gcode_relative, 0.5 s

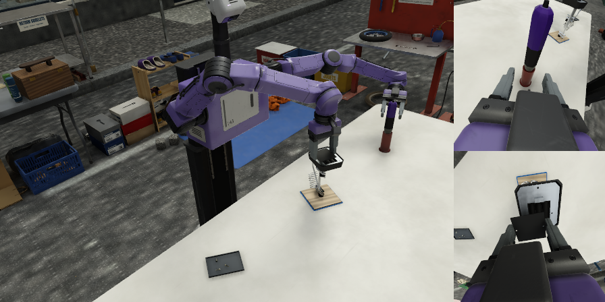R 502 25 996, 1 0 -100, 38 92 1, 64. L 475 573 903, 36 -84 -41, -92 -40 0, 60. Base. Camera 1079 -856 1700, -65 52 -55, 67 74 -9

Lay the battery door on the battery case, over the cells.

T1 G91 G1 X0.3 Y10.6 Z-8.3 A0.1 B0.1 C-1.2 S60.1
